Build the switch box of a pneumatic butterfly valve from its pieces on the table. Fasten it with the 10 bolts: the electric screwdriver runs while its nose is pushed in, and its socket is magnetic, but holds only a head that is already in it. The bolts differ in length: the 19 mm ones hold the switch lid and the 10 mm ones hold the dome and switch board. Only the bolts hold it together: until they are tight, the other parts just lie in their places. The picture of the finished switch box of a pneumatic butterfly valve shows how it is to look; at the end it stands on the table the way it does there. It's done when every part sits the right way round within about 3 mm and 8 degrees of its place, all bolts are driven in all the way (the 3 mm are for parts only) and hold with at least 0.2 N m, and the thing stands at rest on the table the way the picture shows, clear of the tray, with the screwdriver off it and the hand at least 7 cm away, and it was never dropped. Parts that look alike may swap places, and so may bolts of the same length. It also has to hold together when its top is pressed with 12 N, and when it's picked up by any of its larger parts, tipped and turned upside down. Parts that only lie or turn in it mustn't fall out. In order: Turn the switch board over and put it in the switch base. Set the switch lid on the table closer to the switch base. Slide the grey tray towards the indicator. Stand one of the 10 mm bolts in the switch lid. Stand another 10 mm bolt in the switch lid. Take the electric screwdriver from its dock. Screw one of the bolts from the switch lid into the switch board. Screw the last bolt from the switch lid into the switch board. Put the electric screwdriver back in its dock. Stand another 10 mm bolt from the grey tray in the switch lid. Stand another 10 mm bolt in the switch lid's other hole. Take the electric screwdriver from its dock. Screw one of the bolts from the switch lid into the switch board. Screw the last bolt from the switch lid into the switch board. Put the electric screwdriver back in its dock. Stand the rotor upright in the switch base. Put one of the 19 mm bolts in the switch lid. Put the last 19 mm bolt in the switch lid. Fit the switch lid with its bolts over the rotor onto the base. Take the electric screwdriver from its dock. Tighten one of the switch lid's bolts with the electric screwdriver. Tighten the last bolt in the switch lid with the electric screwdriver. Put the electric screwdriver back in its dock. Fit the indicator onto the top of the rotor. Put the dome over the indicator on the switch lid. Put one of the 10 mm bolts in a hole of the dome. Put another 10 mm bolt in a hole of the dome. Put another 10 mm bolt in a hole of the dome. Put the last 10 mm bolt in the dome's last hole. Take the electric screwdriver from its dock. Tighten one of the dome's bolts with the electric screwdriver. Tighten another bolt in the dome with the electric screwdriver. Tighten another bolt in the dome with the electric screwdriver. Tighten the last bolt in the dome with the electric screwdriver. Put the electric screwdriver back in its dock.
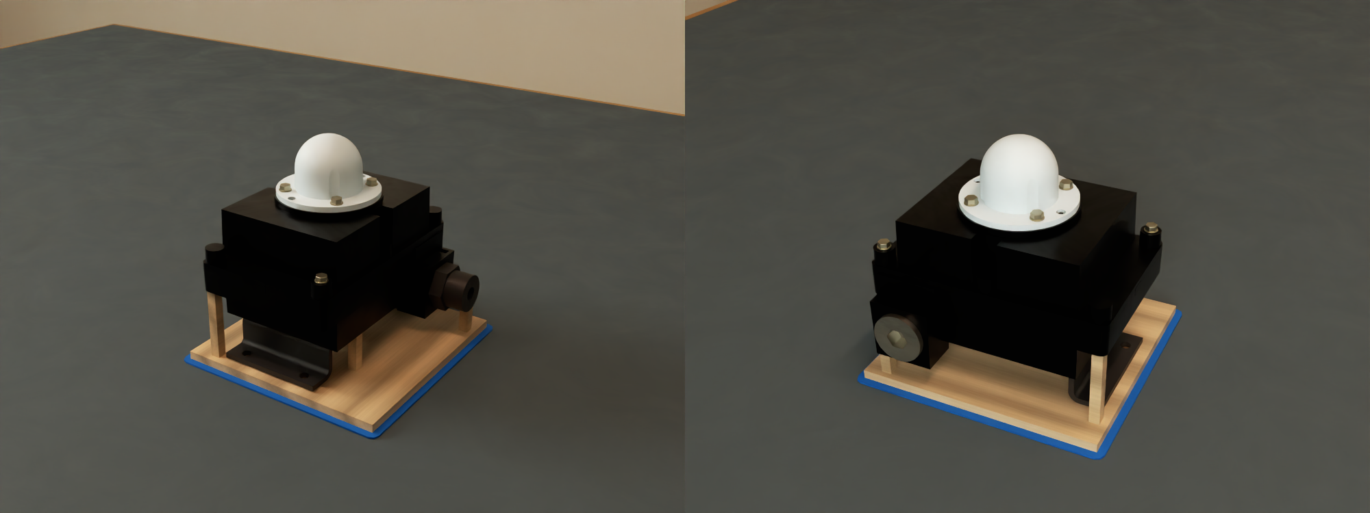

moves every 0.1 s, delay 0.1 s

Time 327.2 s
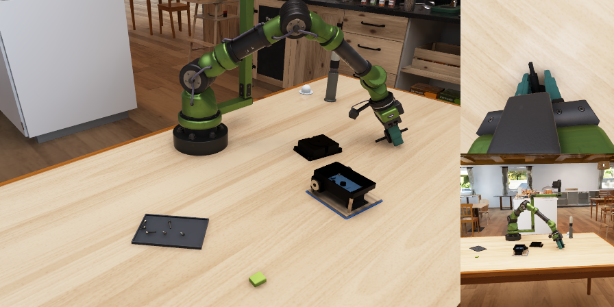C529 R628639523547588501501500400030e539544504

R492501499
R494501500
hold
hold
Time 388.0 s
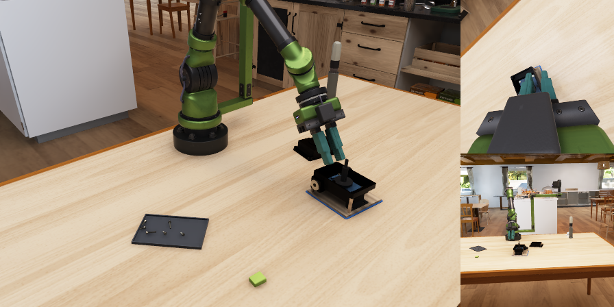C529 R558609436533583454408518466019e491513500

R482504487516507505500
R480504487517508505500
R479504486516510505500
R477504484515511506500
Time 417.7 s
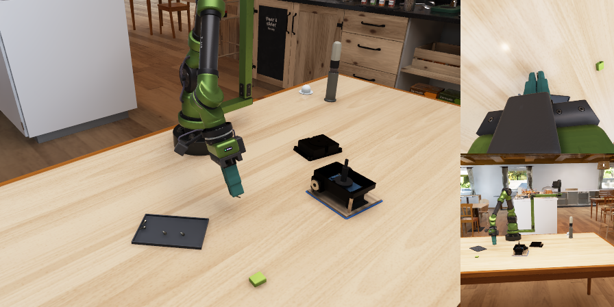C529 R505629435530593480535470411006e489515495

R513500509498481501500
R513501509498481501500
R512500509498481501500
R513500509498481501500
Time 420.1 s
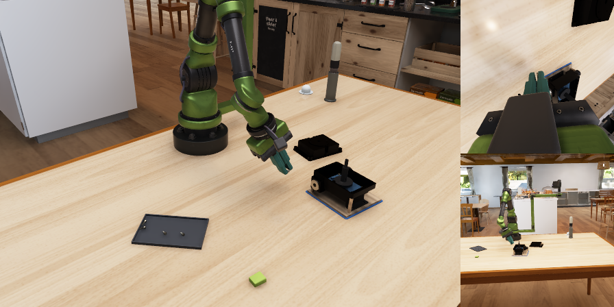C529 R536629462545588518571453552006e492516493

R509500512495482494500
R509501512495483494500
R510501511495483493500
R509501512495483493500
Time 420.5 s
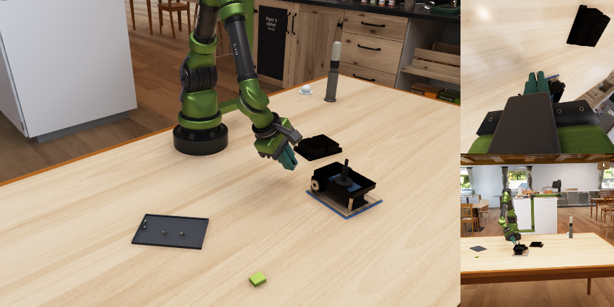C529 R540629467547585524550452572006e492516492

R509500513495483493500
R509500514495483492500
R509501513494483492500
R508501512494483492500
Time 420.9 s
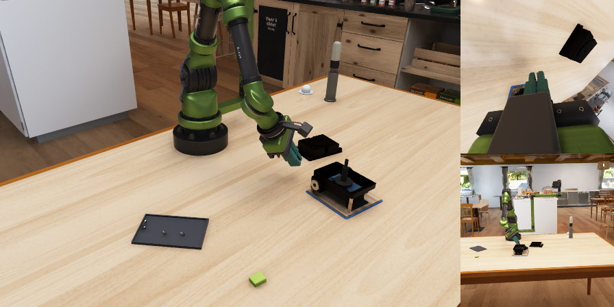C529 R544629473549582530524454585006e493517491

R508500512494484492500
R508500512494484491500
R507501513494484491500
R507501512495484491500
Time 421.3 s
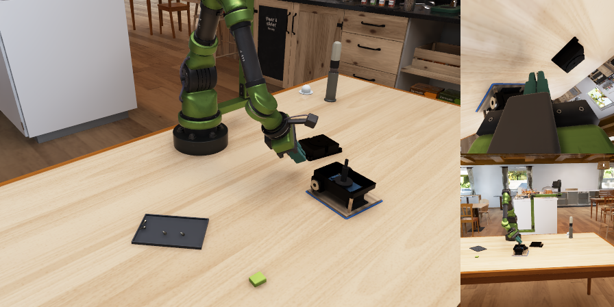C529 R547630478551578535497461592006e494518489

R507500512494484491500
R508500513494485490500
R508501513494485490500
R507501512494485490500
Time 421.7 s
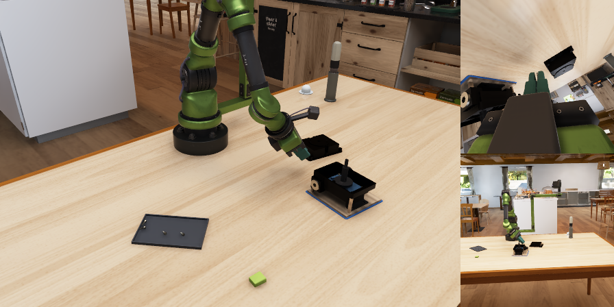C529 R550630484553574541470471591006e495519487

R507501512493485490500
R506502513493486489500
R507502513494486489500
R506503512494487490500
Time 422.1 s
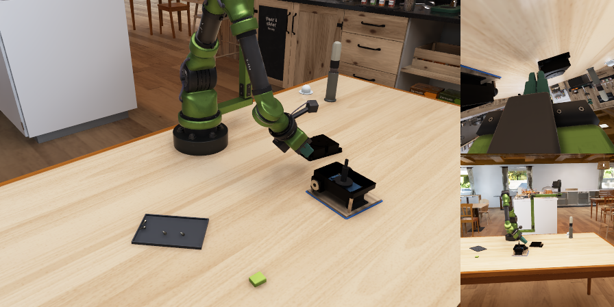C529 R553631489555570546447486584006e496521485

R505505510495489491500
R503506507496491493500
R502506504497494495500
R502506503
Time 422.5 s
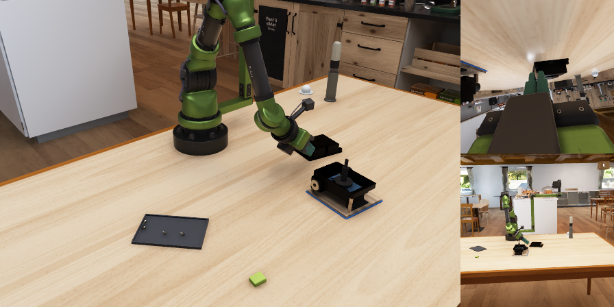C529 R556632493556566551433500574006e497523482

R501505501
R500503500500500500500
hold
hold
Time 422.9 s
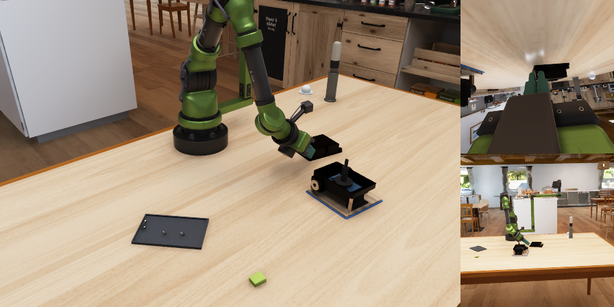C529 R556635494556566551431503572006e498525480

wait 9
R499501500
R499502500
R500503500
hold
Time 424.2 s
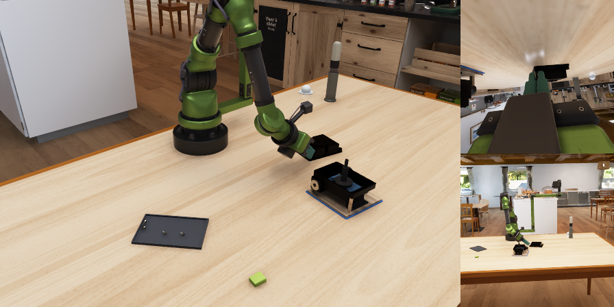C529 R556635494556566551431502572006e498525479

R500502500
R500502500
R500502500
hold
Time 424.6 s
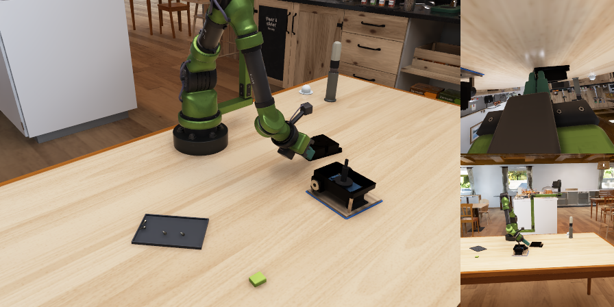C529 R556636494556565551431503572006e499526479

R500501500
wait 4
R500500499500500500506
hold
hold
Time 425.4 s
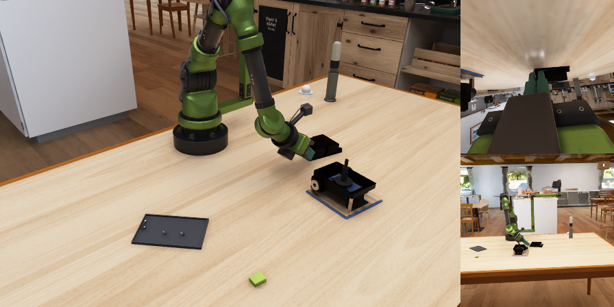C529 R556636494556566551431502572006e499526478

hold
hold
hold
hold
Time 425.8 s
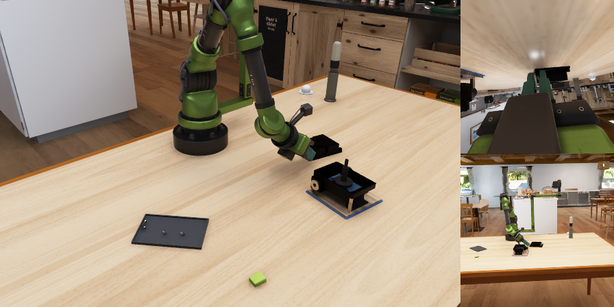C529 R556636494556566551431502572012e499526478

hold
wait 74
R500499501
R500497501
R500495501
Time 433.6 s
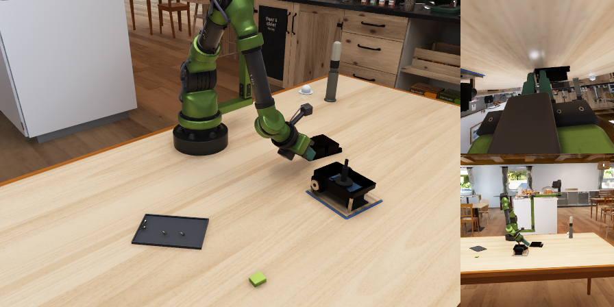C529 R556636494556566551431503572012e499526478

R500491500
R501487500501502501500
R501484501503504504500
R501484502505507506500
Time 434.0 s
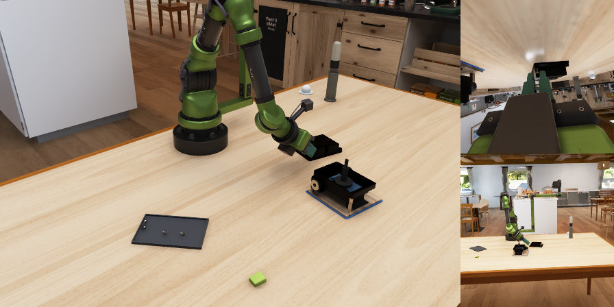C529 R556632494556566551432502573012e497523482

R502486503507510508500
R502488504509512509500
R502489503509513510500
R502490503509514510500
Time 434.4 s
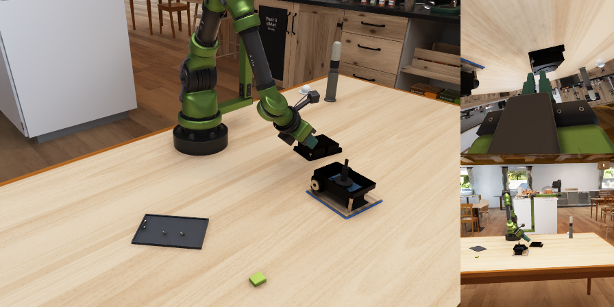C529 R557626495555567549443487581012e495519488

R502492503509514510500
R502494503510514510540
R502494503510514510540
R502494504509514510540
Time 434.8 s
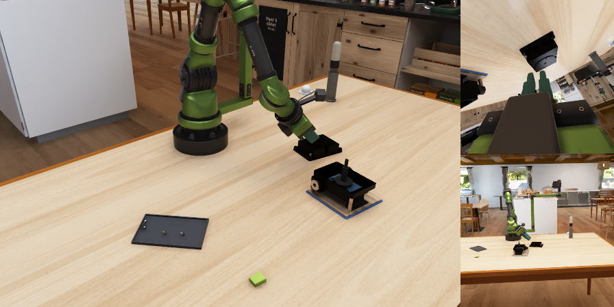C529 R557623497555569547464468588012e494516494

R502494504509514510540
R502495503509514510540
R502496503509514510540
R502496503509514510540
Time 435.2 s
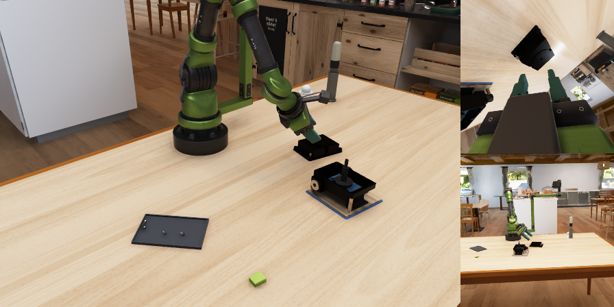C529 R558620498553571545489453587051e493514498

R501496503508515509540
R502496503508515509540
R502496503509515509529
R502497503509514509500
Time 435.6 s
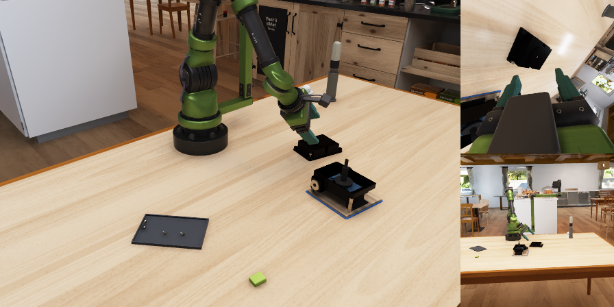C529 R559618499553574542516443580079e492513502

R502498503509514509500
R503498503508515509500
R503498503508516509500
R502499504509515509500
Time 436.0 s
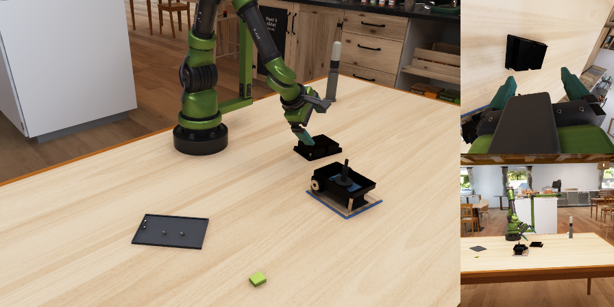C529 R560617501551576541540437566094e491512504

R502499503509515509500
R502499502508515508500
R503499503508515508500
R502500504508516508500
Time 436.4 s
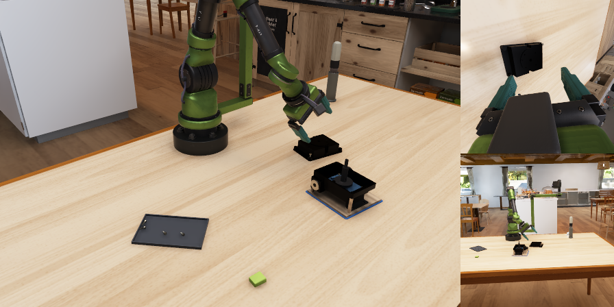C529 R561617502550577538562437547094e491512506

R502500503508516508500
R502500503508516508500
R502501503508516508500
R502502503508516508500
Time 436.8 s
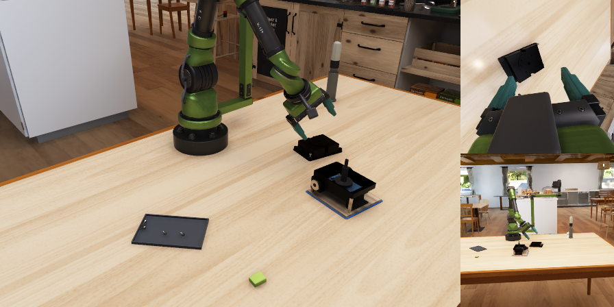C529 R562617503549579536578441522094e490512508

R502502503508515508500
R502502503508516507500
R502502503508516507500
R503502503508516507500
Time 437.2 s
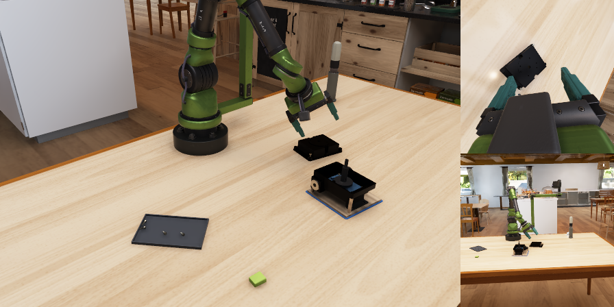C529 R563618505548581534586450496094e491511509

R503503502507516507500
R502504503507516507500
R501504503508516507500
R501504503508517507500
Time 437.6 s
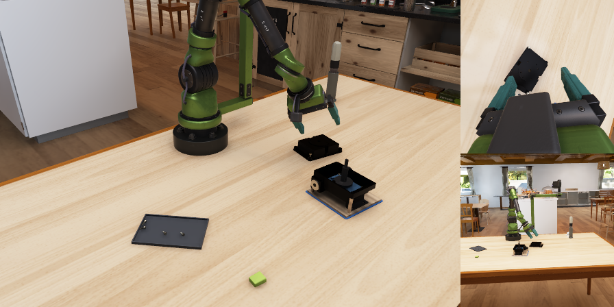C529 R564619506547583531587461470094e492512509

R502505503507517507500
R502506503507516507500
R502506503508516507500
R502506503507517506500
